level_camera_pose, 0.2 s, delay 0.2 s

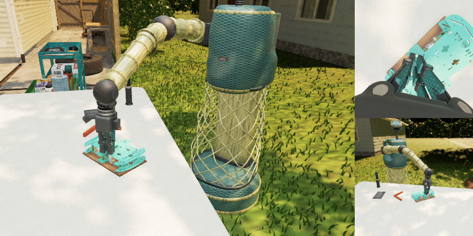R -257 529 906, -6 100 1, 18 0 98, 6. Base. Camera 599, 1 40 92, 100 -3 0
R436632477494600501518500598006 B500500500

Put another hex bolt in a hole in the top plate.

R436633477494600501518500598000
